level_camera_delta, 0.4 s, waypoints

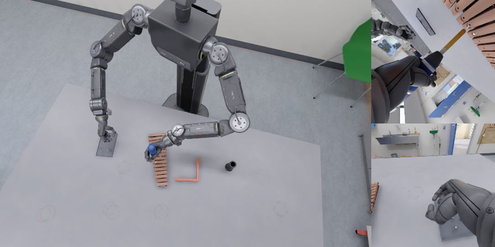R -351 1041 354, 59 75 -31, -53 6 -85, 4, tips 15 27 90, 15 51 91, 5 36 62, -8 34 55, -18 33 50. L -124 971 216, -31 16 -94, 91 -23 -34, 0, tips 14 -47 101, 18 -59 103, 4 -34 103, -10 -49 102, -23 -48 91. Base. Camera 1137, 5 92 40, 100 -5 0

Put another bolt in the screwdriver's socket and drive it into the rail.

R500500500500500500501t500500500i500500500m500500500r500500500l500500500 L500504500t500488493i500502500m501506497l500500500 B500500500
